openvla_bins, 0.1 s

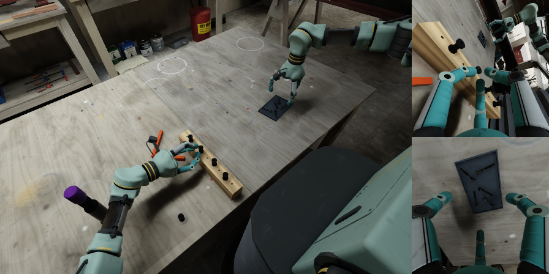R 346 -194 869, 5 62 78, -3 -78 62, 107, tips 0 -65 147, 52 30 147, -52 30 147. L -40 46 691, 77 -35 53, 14 -72 -68, 18, tips 0 17 146, 15 -8 146, -14 -8 146. Base. Camera 661, -5 -62 -78

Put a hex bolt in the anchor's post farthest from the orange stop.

128 131 131 129 128 128 161 128 131 128 126 127 128 131 126 128 130 135 119 124 125 131 0 128 125 127 125 129 126 130 129 126 128 128 128
